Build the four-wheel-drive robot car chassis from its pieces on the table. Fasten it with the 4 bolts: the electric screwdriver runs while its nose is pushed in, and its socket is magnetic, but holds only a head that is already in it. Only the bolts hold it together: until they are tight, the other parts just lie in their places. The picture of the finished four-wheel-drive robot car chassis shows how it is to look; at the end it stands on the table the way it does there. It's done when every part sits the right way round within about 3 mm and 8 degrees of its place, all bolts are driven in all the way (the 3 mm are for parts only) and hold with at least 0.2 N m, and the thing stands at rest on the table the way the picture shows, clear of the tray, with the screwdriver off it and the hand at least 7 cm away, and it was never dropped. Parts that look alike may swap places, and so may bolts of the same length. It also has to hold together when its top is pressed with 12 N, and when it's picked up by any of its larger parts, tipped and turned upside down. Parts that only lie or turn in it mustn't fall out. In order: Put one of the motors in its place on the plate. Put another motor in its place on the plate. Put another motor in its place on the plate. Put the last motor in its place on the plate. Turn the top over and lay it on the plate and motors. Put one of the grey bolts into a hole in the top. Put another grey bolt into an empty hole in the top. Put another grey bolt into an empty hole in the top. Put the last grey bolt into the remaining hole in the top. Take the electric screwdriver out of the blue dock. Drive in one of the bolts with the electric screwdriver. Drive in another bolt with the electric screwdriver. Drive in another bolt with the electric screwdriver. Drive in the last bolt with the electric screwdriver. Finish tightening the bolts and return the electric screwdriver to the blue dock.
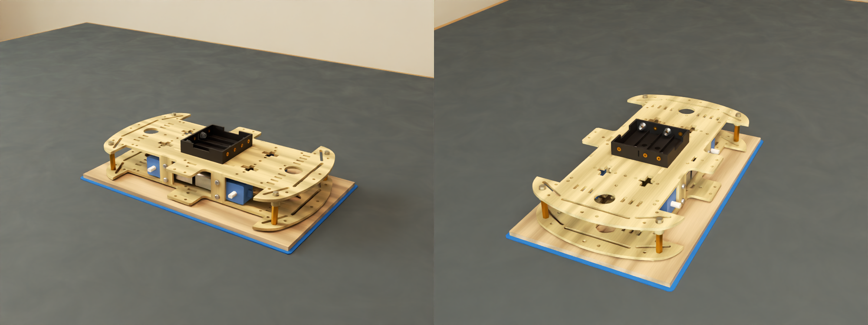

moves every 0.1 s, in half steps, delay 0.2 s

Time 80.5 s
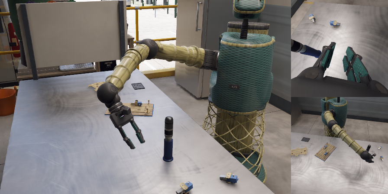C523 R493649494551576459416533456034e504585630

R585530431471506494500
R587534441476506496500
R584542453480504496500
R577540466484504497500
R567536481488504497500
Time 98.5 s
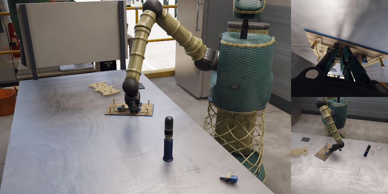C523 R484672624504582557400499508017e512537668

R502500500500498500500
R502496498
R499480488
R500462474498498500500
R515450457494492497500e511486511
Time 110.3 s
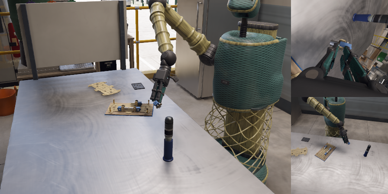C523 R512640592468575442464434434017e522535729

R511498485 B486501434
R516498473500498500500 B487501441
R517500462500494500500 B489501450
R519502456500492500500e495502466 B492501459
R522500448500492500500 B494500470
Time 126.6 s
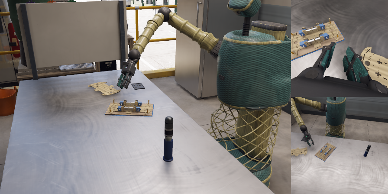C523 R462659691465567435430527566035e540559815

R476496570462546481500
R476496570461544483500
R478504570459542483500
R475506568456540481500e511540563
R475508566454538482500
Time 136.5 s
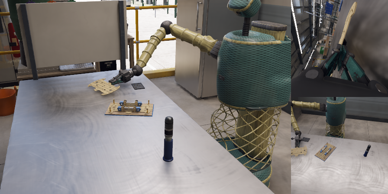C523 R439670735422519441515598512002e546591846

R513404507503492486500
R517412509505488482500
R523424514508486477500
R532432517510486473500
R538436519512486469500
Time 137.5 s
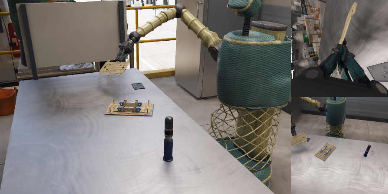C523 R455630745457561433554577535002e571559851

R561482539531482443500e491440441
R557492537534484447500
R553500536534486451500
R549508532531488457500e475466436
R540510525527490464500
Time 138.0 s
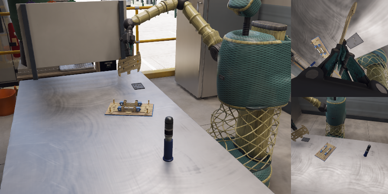C523 R472624756504587451574531560002e573541838

R530512520522494472500
R521510514516496481500
R513506507511496489500
R504502502
hold
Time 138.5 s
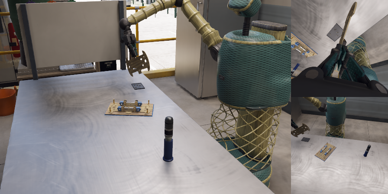C523 R481626762530590469573499568002e568535825

hold
hold
R502496498
R502486498e501494508
R500474500e499480508
R500462500e498464502
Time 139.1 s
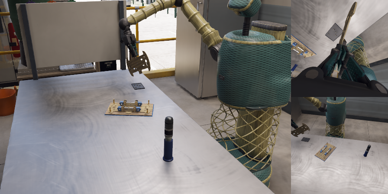C523 R481626762531590471573497569002e567534824

R502454498e500452500
R502444498e500444500
R500436500e500436502
R500432500e498428502
R502430498e494422504
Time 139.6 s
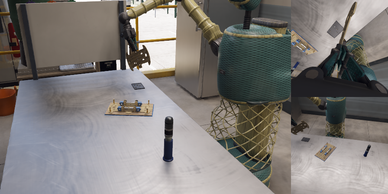C523 R481614762531590471573497569002e567524824

R502430498e491418509
R500432498e487414513
R500438498e483416515
R500446500e482420520
R502456500e480426522
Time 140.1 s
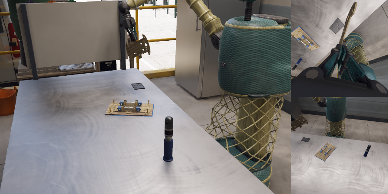C523 R481595762531591471573497568002e569509822

R502468498e480436522
R500482498e480450520
Re481466518
R500498500e487480515
hold
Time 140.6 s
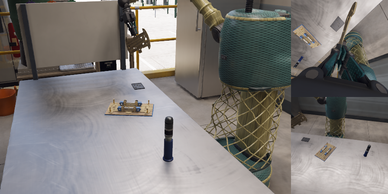C523 R481587762531590471573497569002e569497823

hold
hold
hold
R500498496 B502500504
R499498484 B506500513
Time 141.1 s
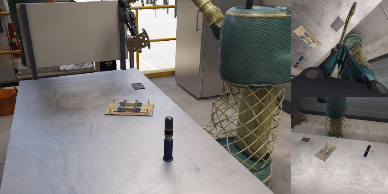C523 R481587762531590471573497569002e567495825

R491500461500496500500 B511500524
R487500441500492500500 B516501535
R488500431500490500500 B521501546
R492498430502490500500 B526501554
R497498436500490500500 B530502563
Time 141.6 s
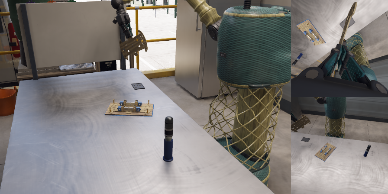C523 R471587735534590474564498577002e553495810

R499500442500492500500 B533502570
R504498448500494500500e487504467 B535502575
R507496459500496500500 B536503577
R510498473498496500500 B538503580
R507498481 B538503577
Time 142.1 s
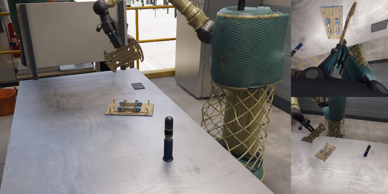C523 R460587660541590488535497593002e516494758

R502498496 B536503574
R501496510 B534503571
R497496518500502502500 B531502565
R490496527500504502500 B528502557
R483496536500506500500 B524502550
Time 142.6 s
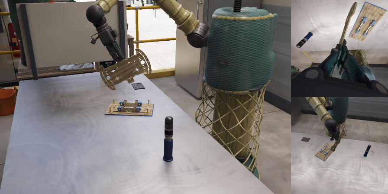C523 R468587591543590500506497600002e494495698

R479498540500508500500 B519501540
R474498548500508500500 B514501529
R469494557498510500500e484504555 B509501519
R465496559498510498500
R467498557500508498500
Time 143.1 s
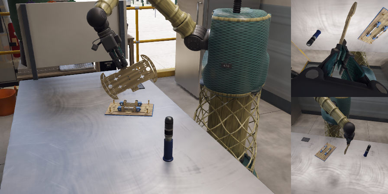C523 R474587566542591504497497600002e487494671

R474498544500506500500
R486498523502504502500
R497498508
R500500504
R498498504500502500500
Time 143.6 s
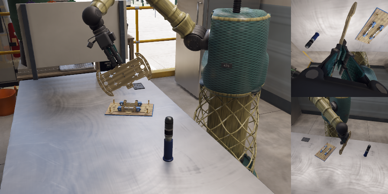C523 R467587575543590501503497600002e484495680

hold
hold
hold
hold
R500500502502500500500
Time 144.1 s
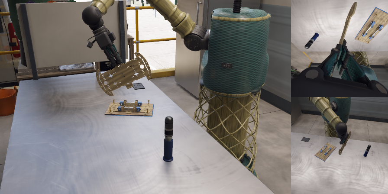C523 R467587576543590501504497600002e485494681

R503504514512498499500
R506510526524496498500
R509520541538492499500
R513528555550490500500
R513540565558488503500e525492416
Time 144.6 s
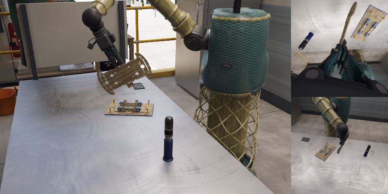C523 R467588580543589512502485599002e486493677

R514550569561488505500
R512562571563486507500
R512568569563486507500e525520392
R513574567561486509500
R513578565557484511500e519540390
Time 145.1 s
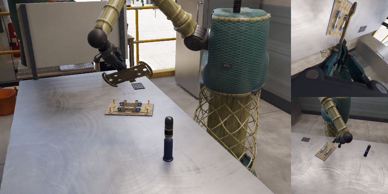C523 R471602598537571561494437577002e492492655

R515584561553484512500
R515588555549486512500e513564391
R510592549543486513500
R508594546539486511500e506586403
R507594540535486509500
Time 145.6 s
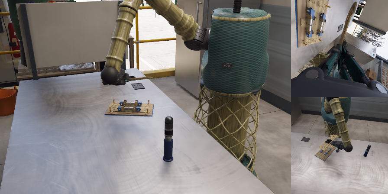C523 R474624614522535591494407537002e497505626

R509596533529488510500e501598420
R508592525521490508500
R506588522514492505500e496592448
R503578512508496503500
R502564504504498502500
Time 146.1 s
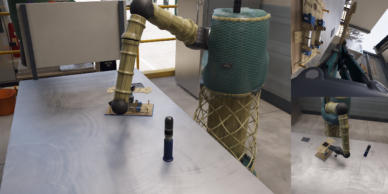C523 R476650623509510599499400510002e498530602

R500546500e491544489
R498534502
R498518504
R500506502
hold
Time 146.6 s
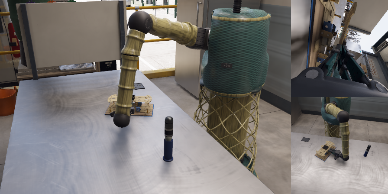C523 R475664624508507599500400507002e496546596

hold
hold
hold
hold
hold
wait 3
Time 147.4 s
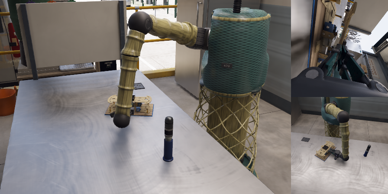C523 R475664624508507599500400507002e496546596

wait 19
R500500500
R500506500
R500514498
R500520498
R500522500498502502500
R500520502
R500514502500500500500
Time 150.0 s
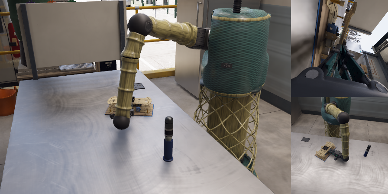C523 R475667624508507599500400507002e496549595

R500510502
R502510502
R500508502e493502507
R500506500
R500504498
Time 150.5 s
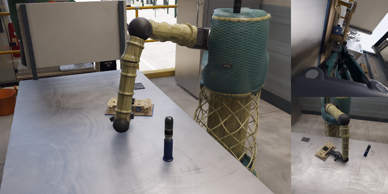C523 R475671624509506599501400506003e495553594

R502506496
R501506492
R501506490
R500508494
R500502502
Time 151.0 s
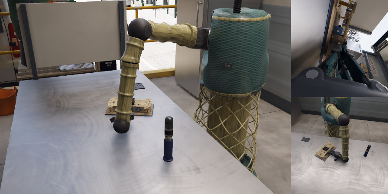C523 R475672624508506599501400506003e495554594

R500502506
R499502508
R498502506
R498502500
R498502494
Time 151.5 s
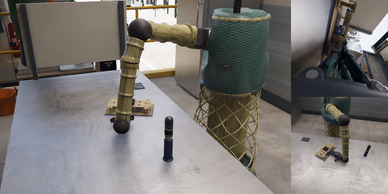C523 R475672624509506599501400506003e495554594

R497502492
R498502494
R498502500
R498502504
R501502508
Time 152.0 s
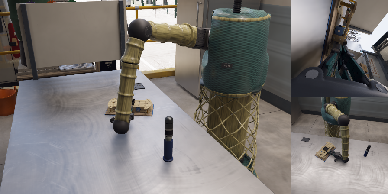C523 R475672624509506599501400506003e495554594

R502500504
R502500500
R502500496
R501500492
R500500498
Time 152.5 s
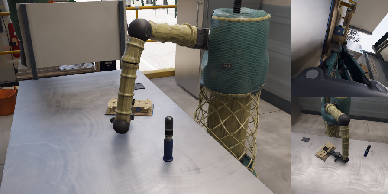C523 R475672624509506599501400506003e495554594

R500500506e493492509
hold
R498502502
hold
hold
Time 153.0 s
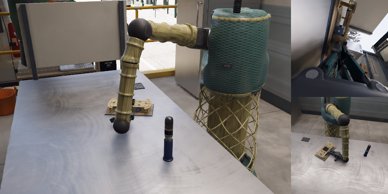C523 R475672624509507599501400507003e495554594

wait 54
R500502500
R500502500496498500500
hold
R500502500496498500514
R500502500498498500508
hold
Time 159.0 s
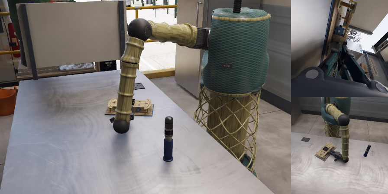C523 R475672624509507599501400507003e495554594

hold
R502498498
R502498494
R501496488
R501496482
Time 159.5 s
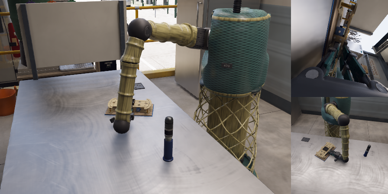C523 R475673624508507599501400507014e495554594

R500496476
R500496474
R500492472e502500498
R498478474
R494458478498500498500
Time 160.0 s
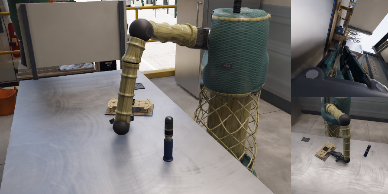C523 R475672619508508599501400508014e497554592

R495430490495502488500
R498412502490504475500e476414556
R497416510481506459500
R493432515476506448522
R495452512476504446500e444448599
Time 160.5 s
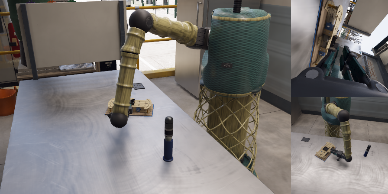C523 R474658614510511599491401512014e495541598

R499468510476502450500
R499480510478502458500
R499486508481500467500
R502494506486500475500e470496549
R502498504491500483500
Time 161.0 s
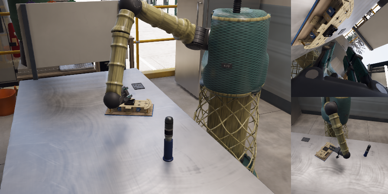C523 R473646618521527594450420534036e482527622

R502500502495500490500
hold
R502498500
hold
hold
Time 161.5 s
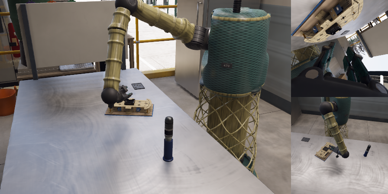C523 R473645618525531592439431540036e478527630

R500500502 B498500496
R495500514500502500500 B493500485
R489498537500506500500 B486500473
R485496557498510500500 B480501463
R487496559498510500500e482494552 B474501455
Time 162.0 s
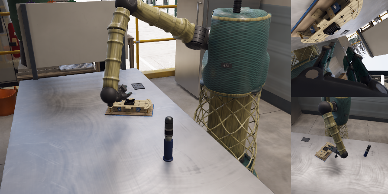C523 R471645625528530591441431541036e477527636

R490498553500508500500 B470501448
R496498545500506500500 B467501443
R497498536500506502500 B466501438
R500498530 B466501437
R501498516500502500500 B467501439
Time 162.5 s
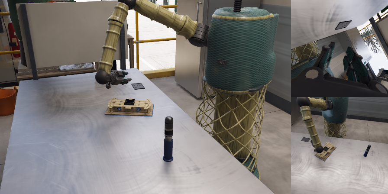C523 R470645689553531579455431557036e477525696

R502498500 B470500444
R501498482502498500500e497504490 B475500452
R495498462502494500500 B481500462
R490500449500492500500 B487499473
R487500439500490500500 B493499486
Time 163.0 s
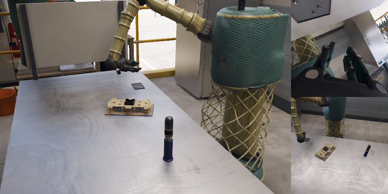C523 R486645745571531563472431567036e494525750

R489500435502490500500e494508448
R491500445502490500500
R495500466500494500500
R499498484
R499498492
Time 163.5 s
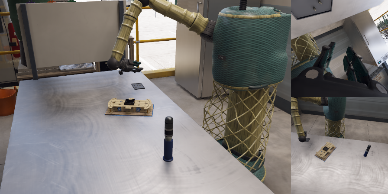C523 R488645740569531566469430565036e498527747

R499500492500498500500
R500500494
hold
R502498498
hold
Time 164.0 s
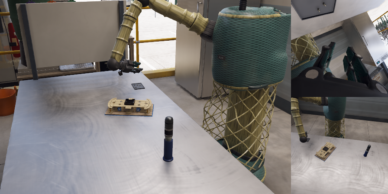C523 R487645738568531567468431565036e497527745

R500500500 B500500500
R500500504494500497500
R502500506483498491500
R505504508471496486500
R507510507458496481500e501512582
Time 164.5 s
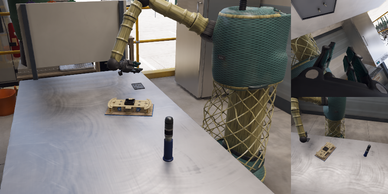C523 R487645738568531566467432566036e497527746

R507520509450494478500
R505532512446490478500e500534598
R507544509446490480500
R509558509450490482500
R507564509461490487500e492552555
